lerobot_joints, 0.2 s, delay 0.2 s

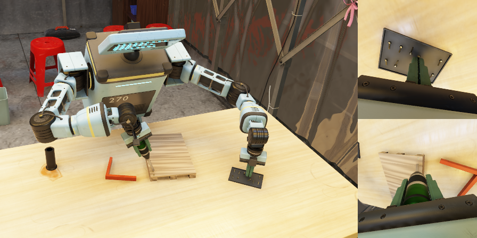R joints 111 34 -75 113 92 -80 77, 456 -51 155, 0 37 -93, 1 -93 -37, 38. L joints 104 49 -79 70 81 -85 -14, 604 401 25, 0 -1 -100, 56 83 -1, 2. Torso joints 357. Base. Camera 1657 -544 1150, -74 40 -54, 42 90 9
{"right_j1.pos": 111.3, "right_j2.pos": 34.5, "right_j3.pos": -75.4, "right_j4.pos": 113.2, "right_j5.pos": 91.5, "right_j6.pos": -80.0, "right_j7.pos": 77.0, "right_grip.pos": 34, "left_j1.pos": 104.2, "left_j2.pos": 48.6, "left_j3.pos": -79.1, "left_j4.pos": 69.8, "left_j5.pos": 80.6, "left_j6.pos": -84.9, "left_j7.pos": -13.6, "left_grip.pos": 2, "t1.pos": 357.4, "forward.pos": 0.0, "left.pos": 0.0, "turn_left.pos": 0.0}

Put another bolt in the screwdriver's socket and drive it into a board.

{"right_j1.pos": 111.2, "right_j2.pos": 34.5, "right_j3.pos": -75.5, "right_j4.pos": 113.2, "right_j5.pos": 91.5, "right_j6.pos": -79.9, "right_j7.pos": 77.0, "right_grip.pos": 0, "left_j1.pos": 104.0, "left_j2.pos": 46.2, "left_j3.pos": -77.0, "left_j4.pos": 77.4, "left_j5.pos": 80.3, "left_j6.pos": -87.7, "left_j7.pos": 21.0, "left_grip.pos": 0, "t1.pos": 358.7, "forward.pos": 0.0, "left.pos": 0.0, "turn_left.pos": 0.0}
